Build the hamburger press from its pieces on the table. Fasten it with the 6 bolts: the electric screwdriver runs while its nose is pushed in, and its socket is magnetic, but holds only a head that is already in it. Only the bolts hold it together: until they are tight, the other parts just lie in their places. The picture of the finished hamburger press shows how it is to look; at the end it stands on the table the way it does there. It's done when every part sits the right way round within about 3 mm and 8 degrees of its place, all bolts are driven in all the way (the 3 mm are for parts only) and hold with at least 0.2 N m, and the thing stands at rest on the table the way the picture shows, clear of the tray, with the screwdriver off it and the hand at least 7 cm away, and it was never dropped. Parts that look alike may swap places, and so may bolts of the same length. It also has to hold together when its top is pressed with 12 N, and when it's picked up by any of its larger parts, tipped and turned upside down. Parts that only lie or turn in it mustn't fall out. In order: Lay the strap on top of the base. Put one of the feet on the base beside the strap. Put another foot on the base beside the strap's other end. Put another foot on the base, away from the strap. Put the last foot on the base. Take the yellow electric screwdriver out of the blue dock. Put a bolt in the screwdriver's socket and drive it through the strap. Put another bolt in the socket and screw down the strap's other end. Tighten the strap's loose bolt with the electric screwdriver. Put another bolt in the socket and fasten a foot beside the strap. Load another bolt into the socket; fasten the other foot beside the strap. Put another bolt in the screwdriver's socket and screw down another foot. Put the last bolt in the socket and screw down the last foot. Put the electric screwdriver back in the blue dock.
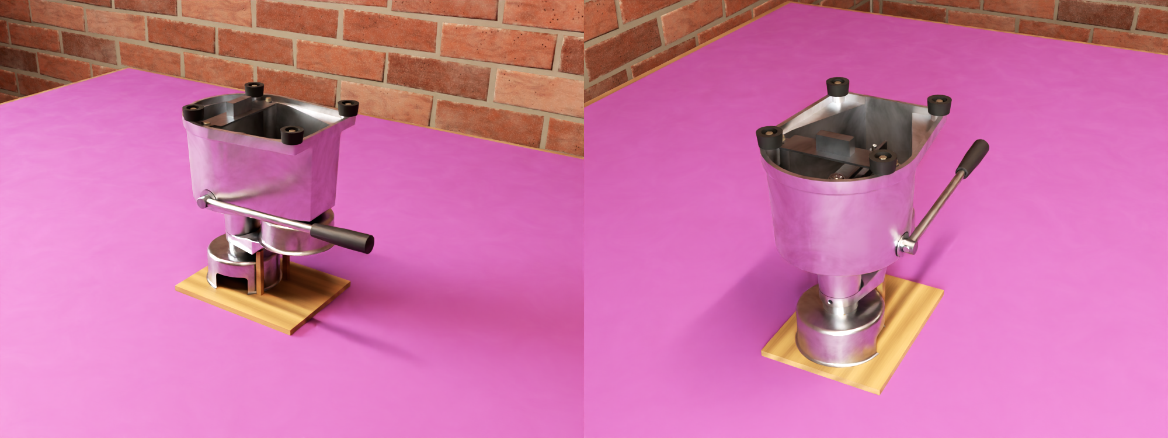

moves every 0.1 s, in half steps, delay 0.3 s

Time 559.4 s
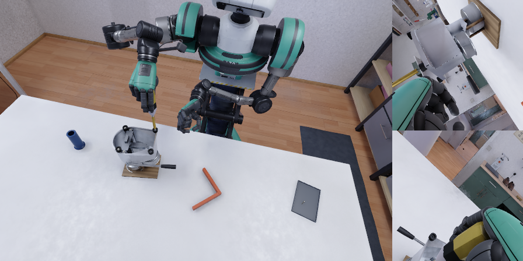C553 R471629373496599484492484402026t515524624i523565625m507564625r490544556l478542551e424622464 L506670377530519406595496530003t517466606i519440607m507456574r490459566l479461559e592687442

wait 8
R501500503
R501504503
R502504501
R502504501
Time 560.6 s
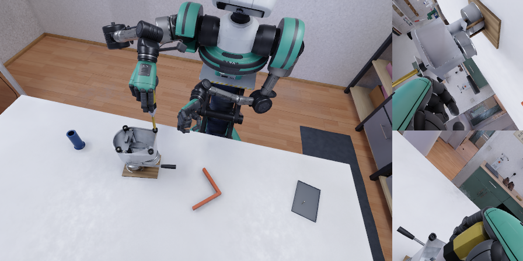C553 R471629373496599484492484402026t515524624i523565625m507564625r490544556l478542551e424622464 L506670377530519406595496530003t517466606i519440607m507456574r490459566l479461559e592687442

R502504501
R502504501
R502504501
R502504501
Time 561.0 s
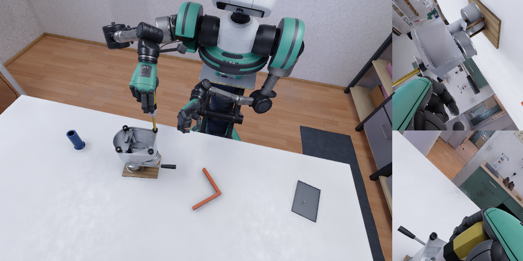C553 R471630373496599484492484402026t515524624i523565625m507564625r490544556l478542551e424622464 L506670377530519406595496530003t517466606i519440607m507456574r490459566l479461559e592687442

R500496500
hold
hold
hold
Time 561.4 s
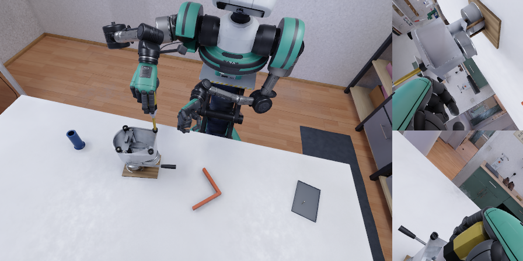C553 R471630373496599484492484402026t515524624i523565625m507564625r490544556l478542551e424622465 L506670377530519406595496530003t517466606i519440607m507456574r490459566l479461559e592687442

hold
hold
hold
hold
hold
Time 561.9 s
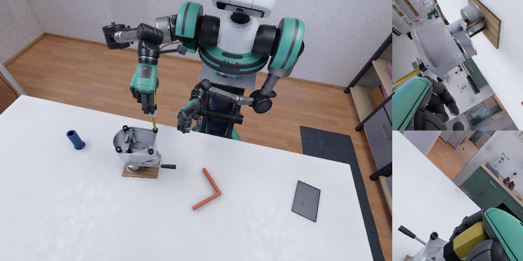C553 R471630373496599484492484402026t515524624i523565625m506564625r490544556l478542551e424622464 L506670377530519406595496530003t517466606i519440607m507456574r490459566l479461559e592687442

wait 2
R501498503t502528491
R501502503
R502506501
R500510500t503528491m500489496
R500510500
hold
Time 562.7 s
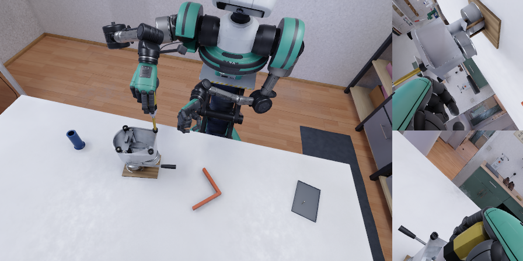C553 R471630374496599484492484402026t514524624i523565625m506564625r490544556l478542551e424622465 L506670377530519406595496530003t517466606i519440607m507456574r490459566l479461559e592687442

hold
R500508500
hold
Rt504528491
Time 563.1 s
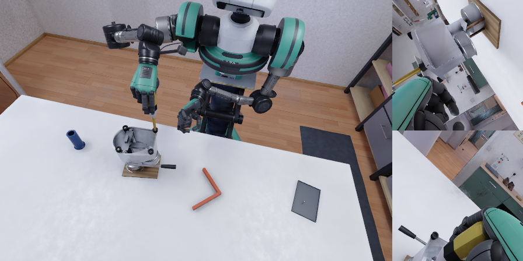C553 R471631374496599484492483402026t514524624i523565625m507564625r490544556l478542551e424622465 L506670377530519406595496530003t517466606i519440607m507456574r490459566l479461559e592687442

hold
hold
R498508499
hold
